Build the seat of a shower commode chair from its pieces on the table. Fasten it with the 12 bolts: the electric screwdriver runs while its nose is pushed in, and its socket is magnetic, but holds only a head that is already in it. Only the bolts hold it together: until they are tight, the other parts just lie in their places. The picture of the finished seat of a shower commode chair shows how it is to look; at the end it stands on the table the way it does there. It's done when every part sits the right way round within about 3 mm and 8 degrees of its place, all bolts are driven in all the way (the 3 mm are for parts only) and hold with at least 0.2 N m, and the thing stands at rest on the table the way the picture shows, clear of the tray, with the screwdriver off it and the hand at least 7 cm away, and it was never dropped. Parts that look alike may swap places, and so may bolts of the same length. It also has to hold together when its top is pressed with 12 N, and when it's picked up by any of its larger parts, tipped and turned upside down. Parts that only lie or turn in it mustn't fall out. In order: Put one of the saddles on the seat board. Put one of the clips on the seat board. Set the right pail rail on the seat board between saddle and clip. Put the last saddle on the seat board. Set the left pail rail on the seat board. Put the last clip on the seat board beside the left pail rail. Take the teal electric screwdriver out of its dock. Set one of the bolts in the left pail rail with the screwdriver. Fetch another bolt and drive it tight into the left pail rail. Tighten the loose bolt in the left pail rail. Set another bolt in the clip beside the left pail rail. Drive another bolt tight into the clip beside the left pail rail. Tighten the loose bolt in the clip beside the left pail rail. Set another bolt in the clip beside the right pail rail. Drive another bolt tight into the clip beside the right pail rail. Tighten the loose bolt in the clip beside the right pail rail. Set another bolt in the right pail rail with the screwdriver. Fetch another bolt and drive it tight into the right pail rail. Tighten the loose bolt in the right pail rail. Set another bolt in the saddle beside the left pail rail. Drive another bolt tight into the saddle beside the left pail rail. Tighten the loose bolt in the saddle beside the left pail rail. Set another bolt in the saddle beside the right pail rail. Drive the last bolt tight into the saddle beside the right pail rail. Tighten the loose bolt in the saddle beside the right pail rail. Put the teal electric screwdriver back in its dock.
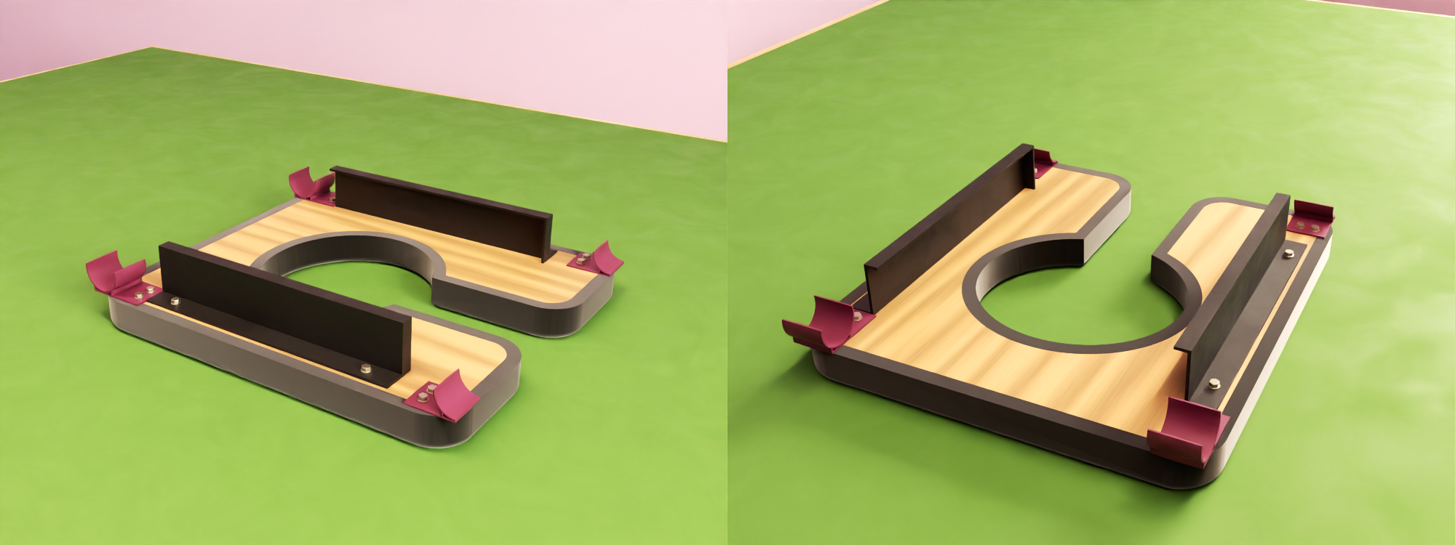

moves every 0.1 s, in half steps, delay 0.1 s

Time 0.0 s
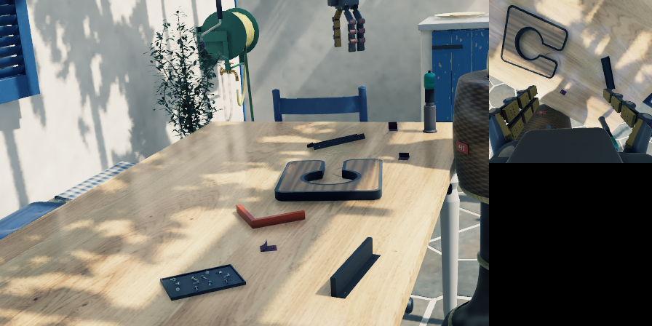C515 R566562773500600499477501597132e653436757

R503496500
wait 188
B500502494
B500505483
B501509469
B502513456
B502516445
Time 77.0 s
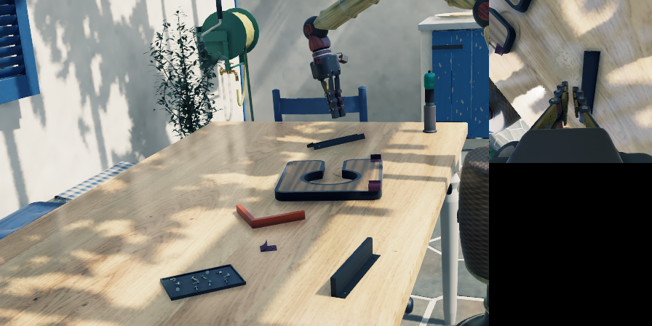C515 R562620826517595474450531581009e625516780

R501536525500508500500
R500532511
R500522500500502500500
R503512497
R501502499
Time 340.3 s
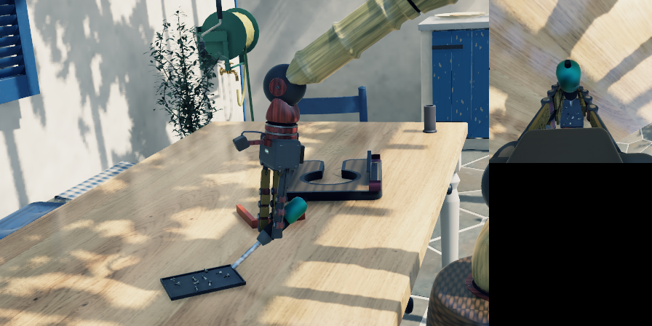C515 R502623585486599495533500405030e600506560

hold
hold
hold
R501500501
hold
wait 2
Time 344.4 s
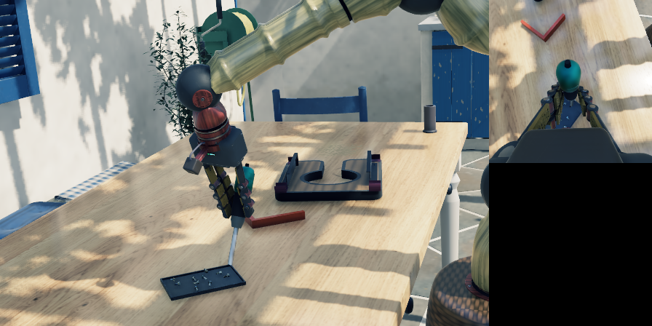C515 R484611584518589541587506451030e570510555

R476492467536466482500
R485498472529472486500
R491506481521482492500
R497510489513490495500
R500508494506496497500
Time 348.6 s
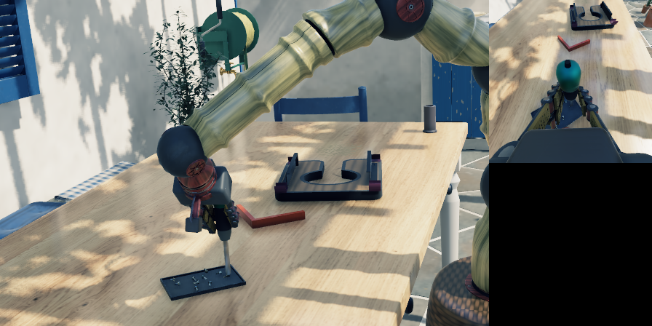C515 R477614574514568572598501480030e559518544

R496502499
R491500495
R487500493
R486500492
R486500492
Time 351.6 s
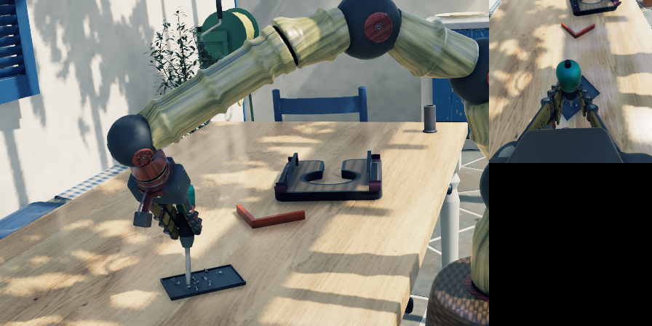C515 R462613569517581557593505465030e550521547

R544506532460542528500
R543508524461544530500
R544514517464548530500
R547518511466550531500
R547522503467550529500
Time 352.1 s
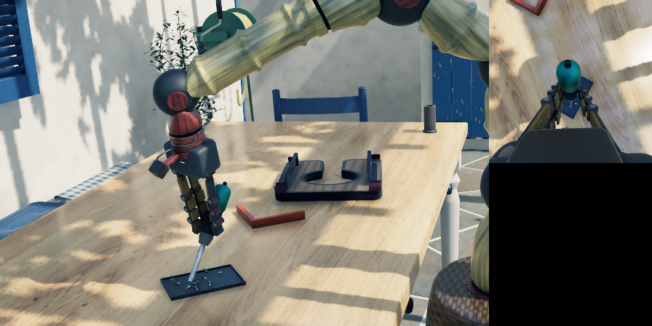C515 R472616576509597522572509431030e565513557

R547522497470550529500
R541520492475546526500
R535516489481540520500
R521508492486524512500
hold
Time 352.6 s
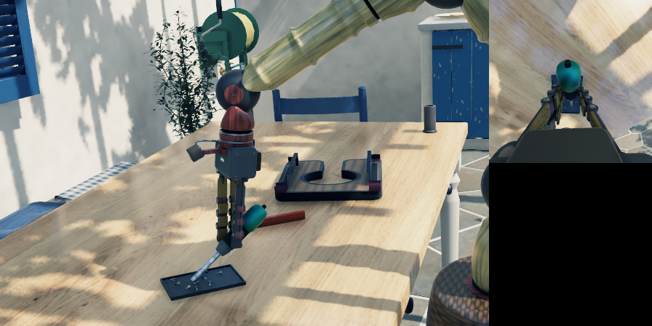C515 R483623574487599498535502406030e585508560

R501498501500502500500
hold
hold
hold
hold
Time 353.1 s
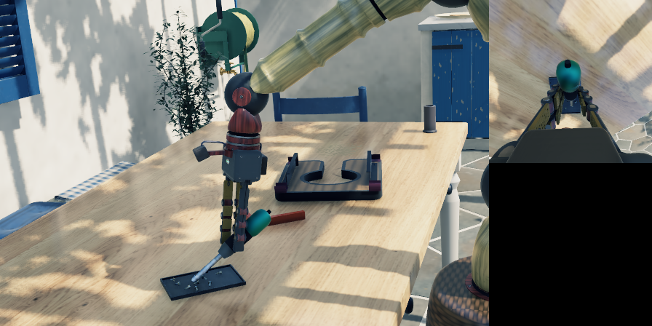C515 R483624574485599496530501405030e586508560

hold
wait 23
R503496500503498500500
R500498500510492504500
R499500499517486505500
R501502499519486506500
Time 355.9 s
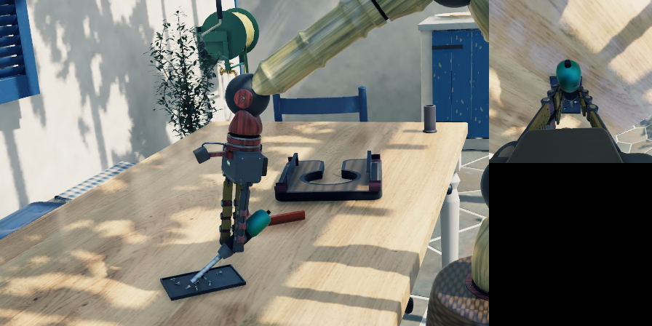C515 R483624574483599500534506406030e587508560

R503502497516488507500
R501502499510492504500
R499498499507494501500
R496498499
R496496499
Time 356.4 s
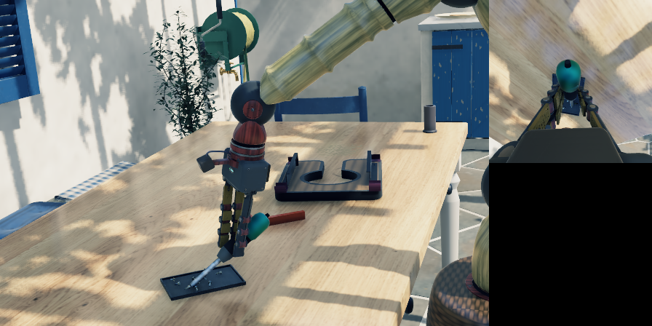C515 R483626573480598510542517411030e588509558

R496494499
R499496499
R499498499
R500500500497502500500
R499498501491506497500
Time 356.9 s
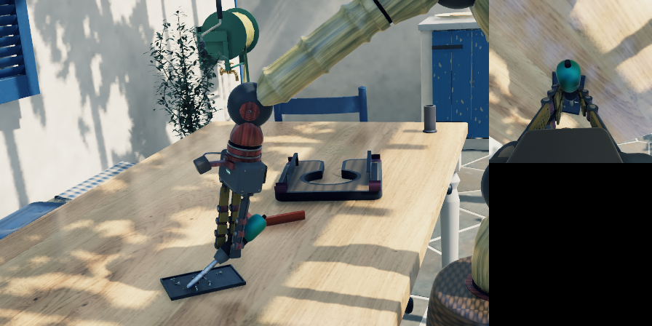C515 R481626573480597510542517411030e587509558

R497498503483510495500
R493498504474516490500
R493498504467522486500
R494498503464524486500
R497500503466524487500
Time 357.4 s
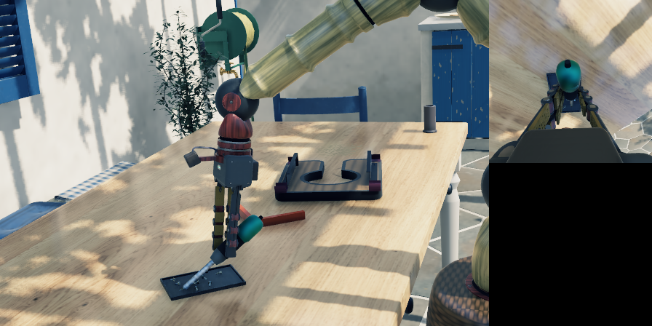C515 R479626573486599490529495404030e581510561

R497498503467524486500
R496498502476518488500
R496496499497502497500
R500496494519488504500
R498494493530480509500
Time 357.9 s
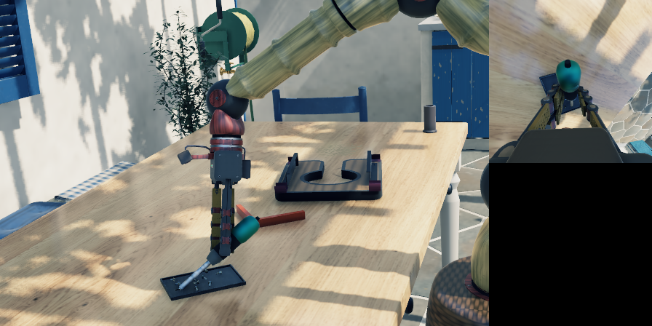C515 R477627573490596475517477404030e574512567

R497496494533478512500e519500474
R497496497534476513500
R497496497531478510500
R493496496520486505500
R493496496509494503500
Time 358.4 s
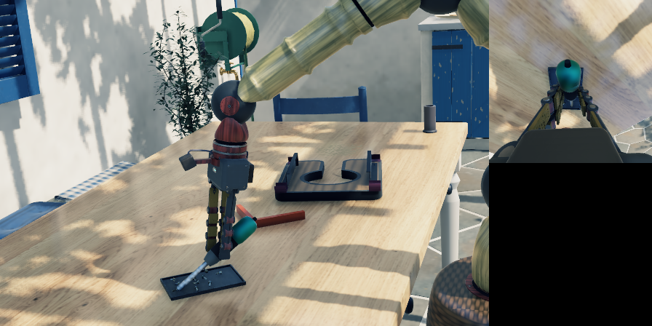C515 R476626572483599500536507407030e580511560

R493496499
R497496500
R497494500
R499492499
R499490499
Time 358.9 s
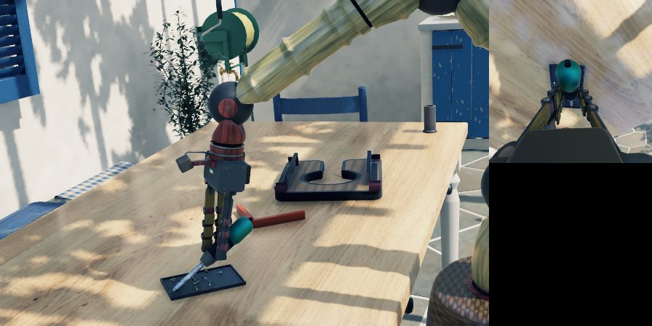C515 R475626571483599502538509408030e579511559

R499490499
hold
R499492499
R501490499
R507488501
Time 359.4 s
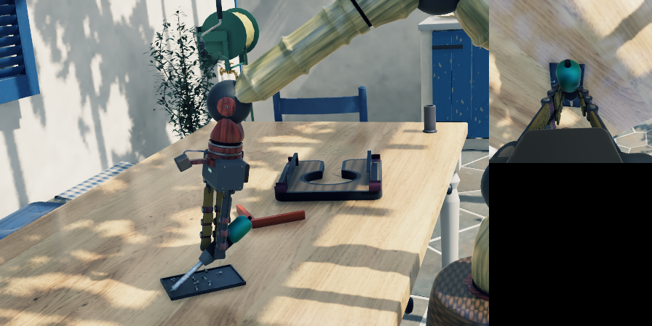C515 R474626571483599502538509408030e579511559

R513482501
R518478495
R518480487
R514486485
R508492491
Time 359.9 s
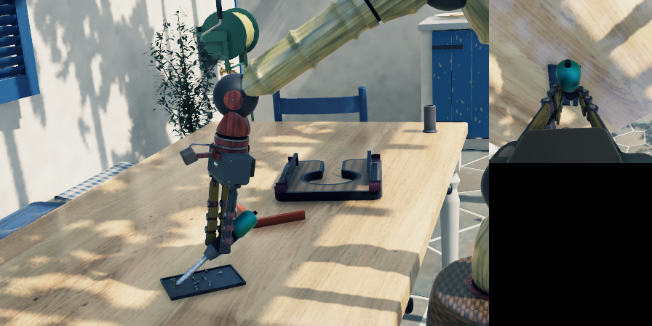C515 R477622569482598502538509408030e584509558

hold
hold
hold
hold
hold
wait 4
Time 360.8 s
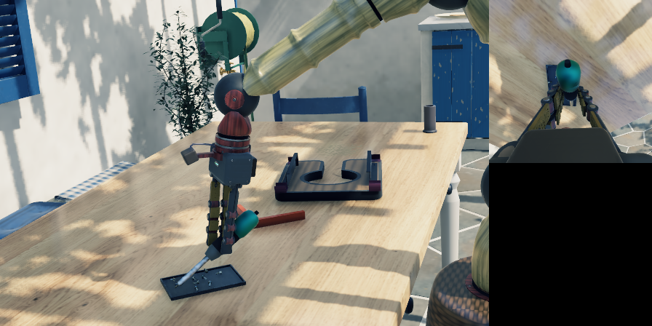C515 R478622568483598502538509408030e584509558

hold
hold
hold
hold
hold
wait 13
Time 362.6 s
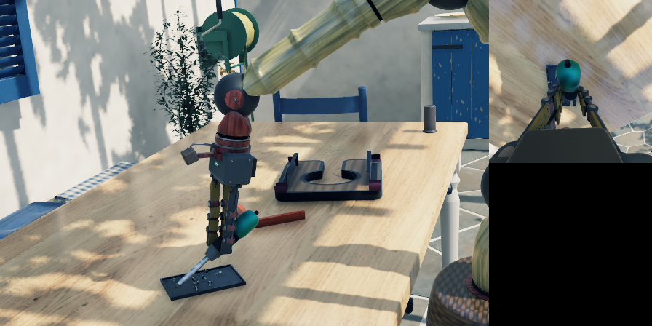C515 R478622568483598502538509408030e584509558

hold
R503494503500498500500
R503490508500494500500
R502484518500488500500
R504474537500480503500
R506466555500470503500
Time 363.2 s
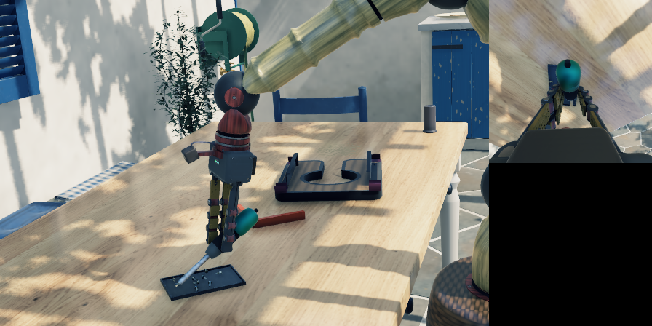C515 R478621571482598501544509410030e585509559

R510464575500464503500
R510468589502460504500
R510472597502460507500
R515472599503460508500
R519474600506460508500
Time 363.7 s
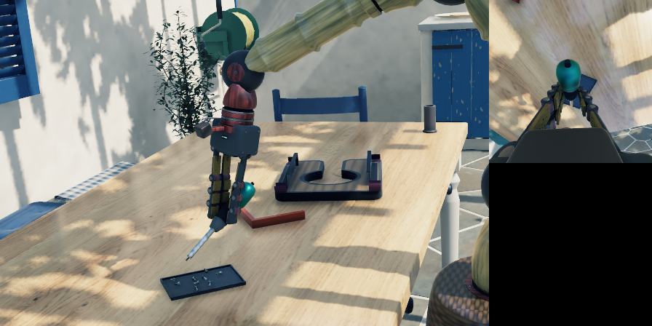C515 R479614590479598494568511428030e587508564

R519476597507460510500
R519480597506462511500
R516482597506462511500
R518480598508462512500
R518480598512462514500
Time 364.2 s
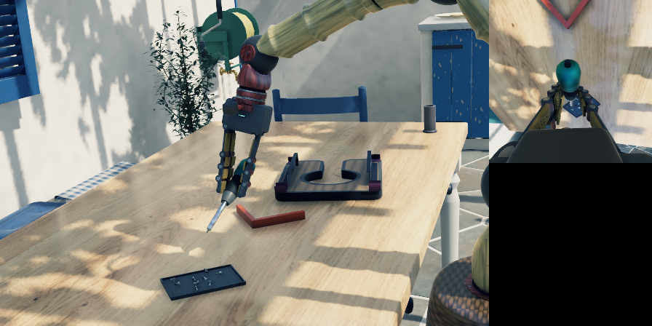C515 R483609616473596489588520457030e587508572

R518482598513462515500e494518536
R519482597513462515500
R519480597515462516500
R522480597518460519500
R525476597519460521500
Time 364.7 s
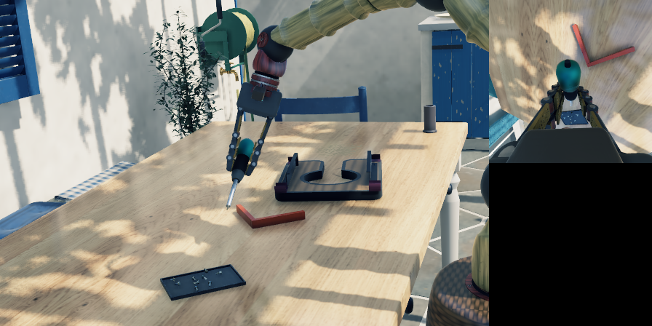C515 R487605642464592487593536493030e586511581

R530472597522460520500
R530468594525460520500
R530468591529460522500
R531468589532460522500
R537470586536460520500
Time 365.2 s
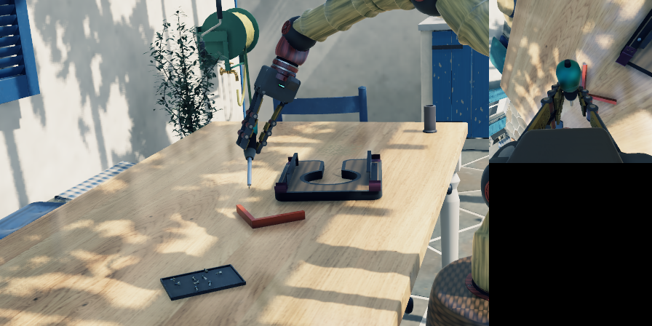C515 R494599668451587489580549535030e587514591

R541472582540460521500
R542474575543460521500
R545478566547460520500
R543484557550462517500
R541492541550466514500e523520496
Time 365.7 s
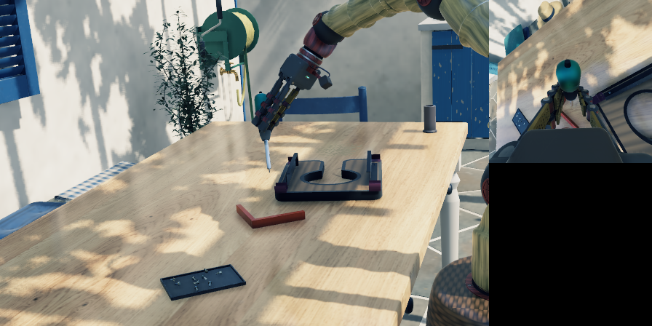C515 R506593691436577500546538581030e594518597

R538502527549468512500
R530516512546472510500
R523526502537480507500
R514536494524488503500
R507540493514492502500
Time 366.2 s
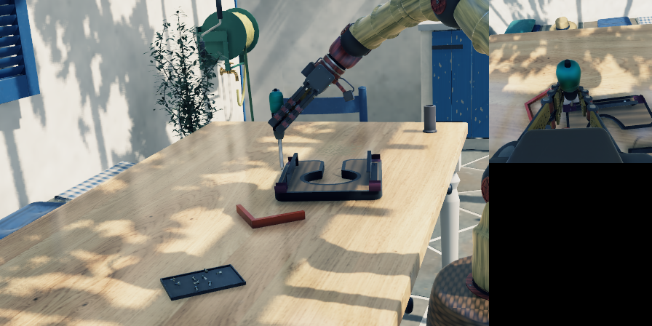C515 R513596696429569511523507597030e599521593

R503534494
R501524496
R501512496501500499500
R503506494
hold
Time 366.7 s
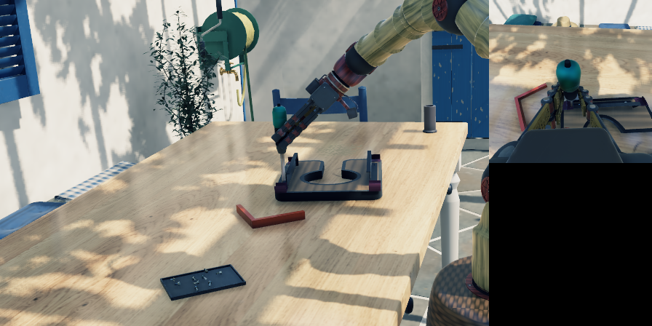C515 R514605696428568513519501598030e599524593

hold
hold
hold
hold
hold
hold
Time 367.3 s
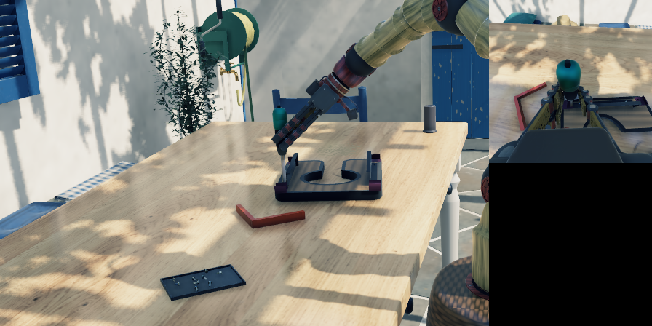C515 R514605695428568513519501598030e599524593

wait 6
R500496497
R500498494
R500500494
R500500494
R501500496
hold
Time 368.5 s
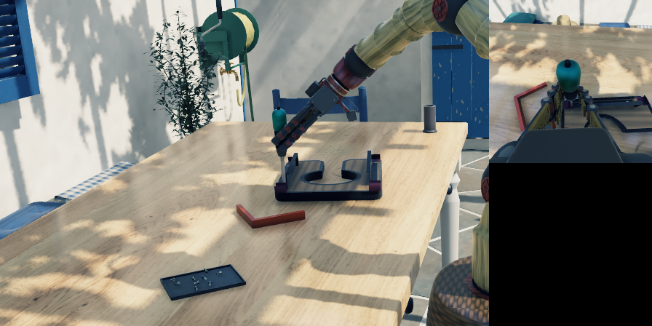C515 R514606695428568513519501598030e599524593

R501496499
R501496499
R501498496
R501498496
R501498496
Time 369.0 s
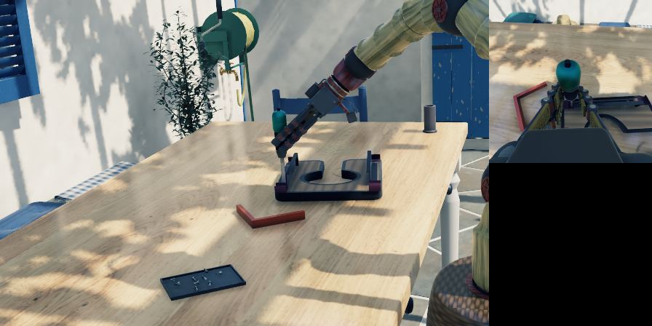C515 R514607695428568513519501598030e599525593

R503500497
hold
R501496499500500500500
R501498499
hold
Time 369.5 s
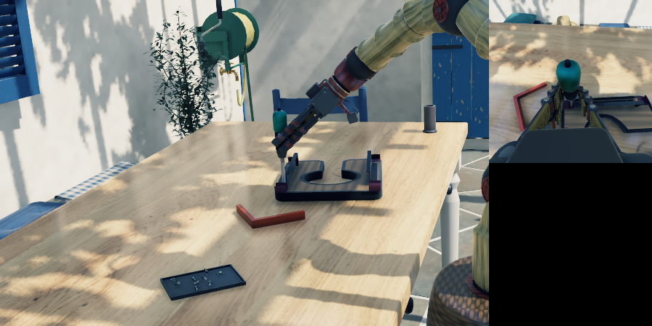C515 R514607695428568514519501598030e599525593

hold
R503498497500500500500
hold
hold
R500498497
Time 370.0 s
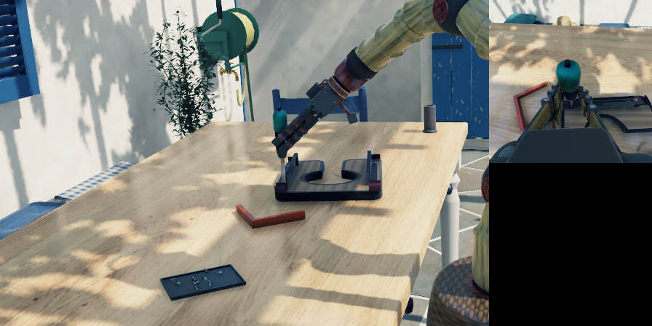C515 R514607695427567513519501598030e599525593

hold
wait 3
R503500497
hold
R501498496
R501498496
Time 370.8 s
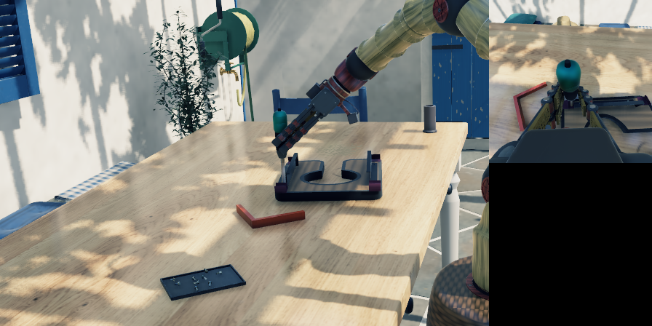C515 R514607695427567513519501598030e599525593

hold
R503500494
hold
R501498496
hold
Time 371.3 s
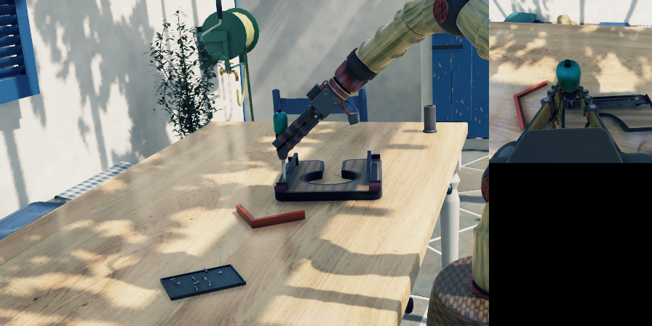C515 R514608694428568513519501598030e599525593

hold
R501492499
hold
hold
hold
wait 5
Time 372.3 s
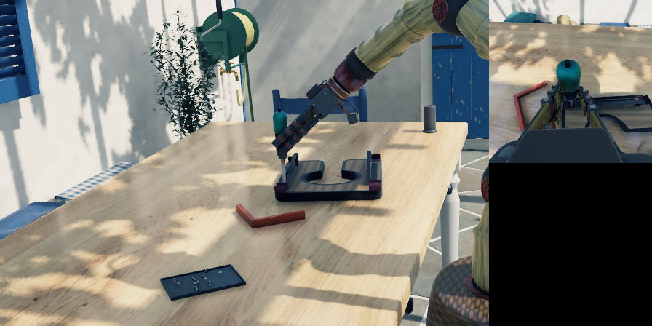C515 R514608694428568513519501598030e599525593

hold
R501494499
R500494500
hold
R501496499
R501496499
hold
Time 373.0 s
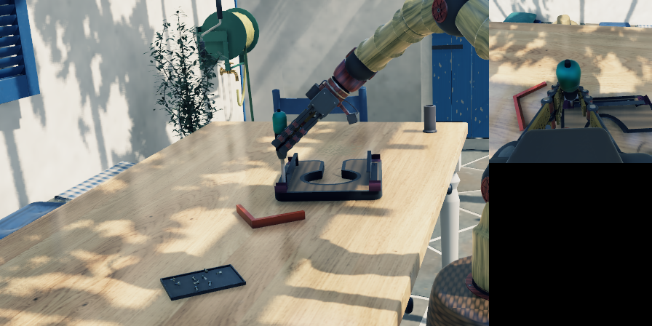C515 R514608695428568513519501598030e599525593

R501496499
hold
R501498499
R503498497
R503498497
hold
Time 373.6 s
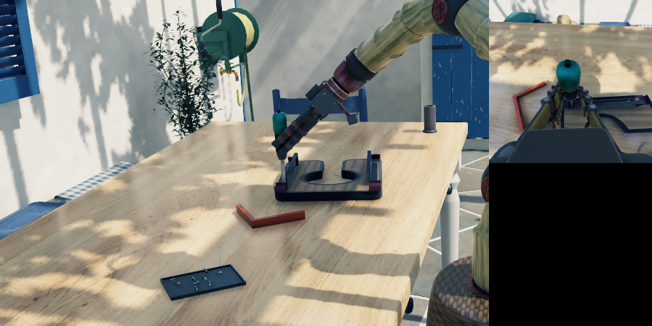C515 R514608695428568513519501598030e599525593

R501498499
hold
R500500497
hold
R501496499
R501498499
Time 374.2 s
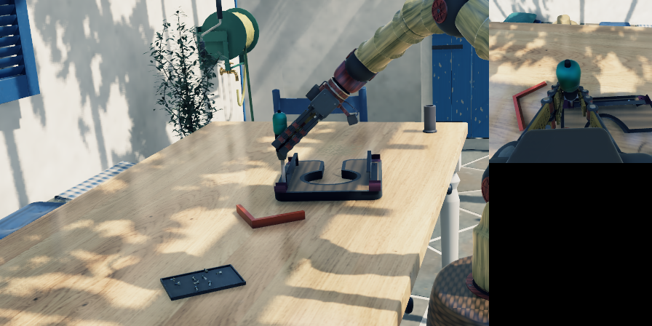C515 R514608695428568513519501598030e599525593

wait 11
R500500497
hold
hold
R501498496
hold
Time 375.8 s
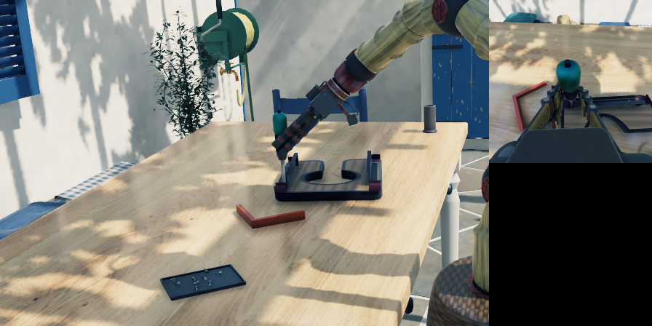C515 R514609695428568513519501598030e599525594

R500500497
R498500496
hold
hold
R503498494
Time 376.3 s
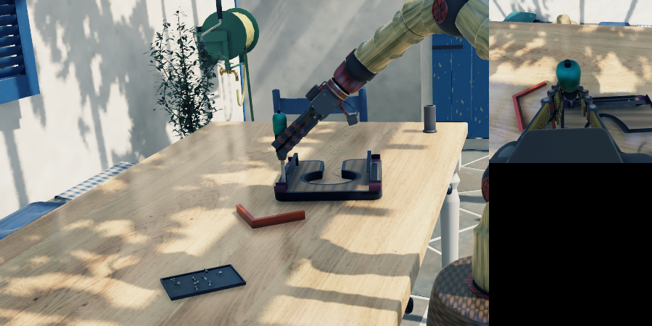C515 R514609695428568514519501598030e599525593

hold
R503500497
R501500499
R500500500
hold
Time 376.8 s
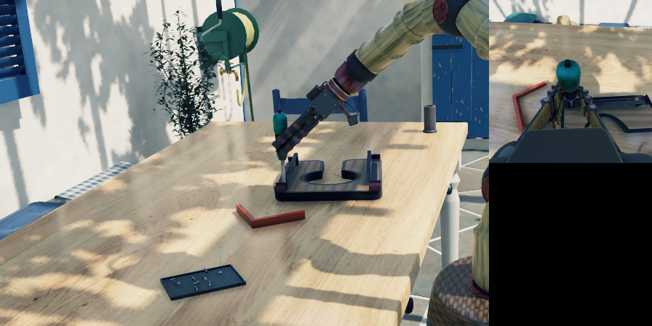C515 R514609695427567514519501598030e599525593

R497498497
hold
R501500496
hold
hold
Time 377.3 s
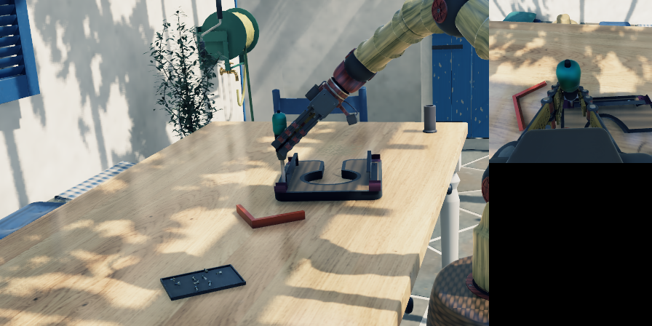C515 R514608695428568513519501598030e599525593

hold
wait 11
R503500497
R503502497
R501506496
R501506496
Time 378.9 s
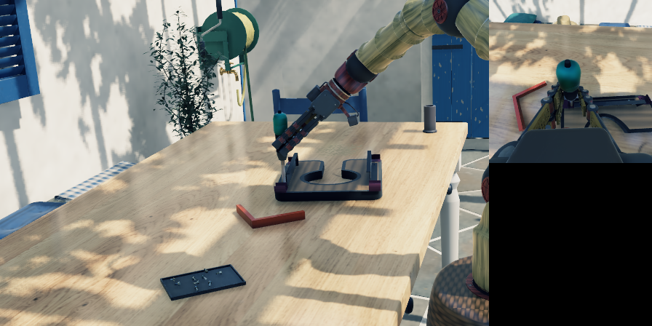C515 R514609695427567513519501598030e599525593

hold
hold
R500504497
hold
hold
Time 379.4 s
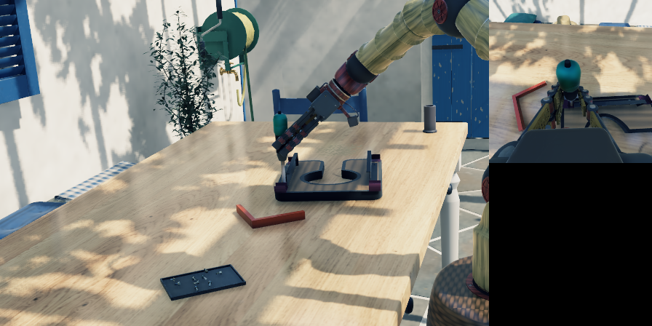C515 R514609695427567513519501598030e599526593

R501504496
hold
R503502497
R501498499
R501494499
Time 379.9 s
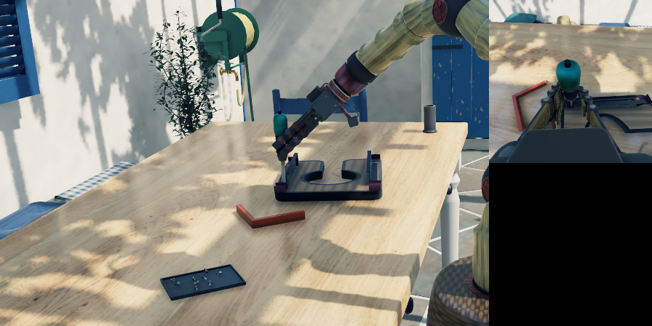C515 R514609695427567513519501598030e599526593

R500496497
hold
hold
hold
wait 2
R496498499500500494500
